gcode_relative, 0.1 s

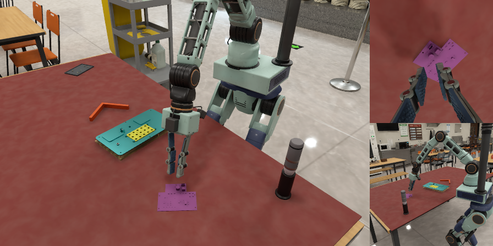R 627 138 80, 32 13 -94, -10 99 11, 22. Base. Camera 1086 568 671, -63 -54 -56, -65 76 -1

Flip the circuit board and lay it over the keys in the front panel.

G91 G1 X0.3 Y0.8 Z0.6 A0.0 B1.3 C-3.4 S21.4
